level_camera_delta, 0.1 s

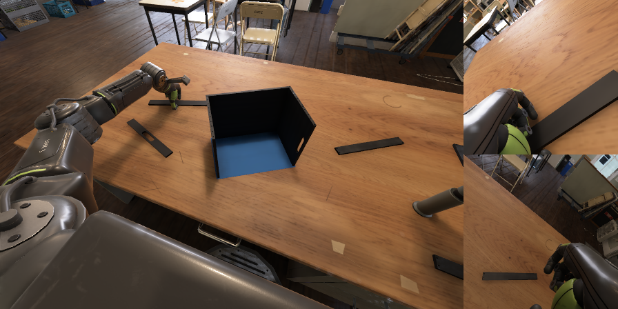R 415 122 261, 0 100 0, 34 0 94, 29, tips 16 16 107, 16 77 107, 6 44 74, -10 40 66, -21 39 60. L -246 505 660, -1 100 0, -3 0 -100, 28, tips 16 -17 107, 16 -77 107, 6 -44 74, -10 -40 66, -22 -39 59. Base. Camera 501, 0 81 59, 100 0 0

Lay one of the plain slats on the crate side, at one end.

R500500501500500500501t500500500i500500500m500500500r500500500l500500500 L500501500500500500495t501493500i501507500m500500500r500500500l500500500 B500500500
